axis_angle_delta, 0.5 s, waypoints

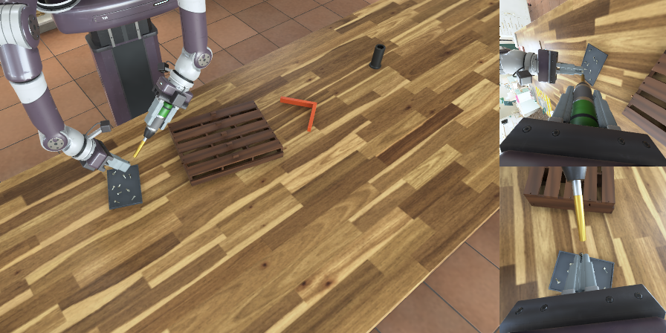R 406 -207 86, 9 59 -80, 98 8 17, 2. L 395 -84 192, 10 -70 -70, 10 71 -70, 33. Base. Camera 1247 -292 1022, -54 33 -77, 51 86 1

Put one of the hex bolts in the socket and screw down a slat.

right position: 0.0 0.0 0.1; rotation: 0.43 0.41 -0.80 5.4; gripper: 0.0
left position: 0.0 0.1 0.1; rotation: -1.00 0.00 -0.07 0.1; gripper: 0.1
base: 0.0 0.0 0.0
